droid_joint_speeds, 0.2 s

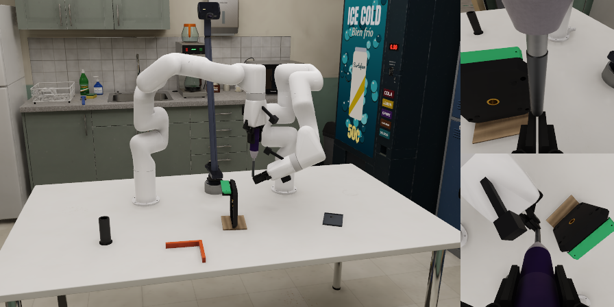R joints 36 5 25 92 -2 83 26, 316 103 345, 0 0 -100, 58 -82 0, 35. L joints 12 -7 -10 150 60 77 -144, 323 124 168, -29 -84 -46, -94 33 0, 2. Camera 1999 -380 785, -94 21 -28, 22 98 0

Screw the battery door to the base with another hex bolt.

[0.00, 0.00, 0.00, 0.00, 0.00, 0.00, 0.00, 1.00, 0.00, 0.00, 0.01, 0.00, 0.00, -0.02, 0.00, 0.81]
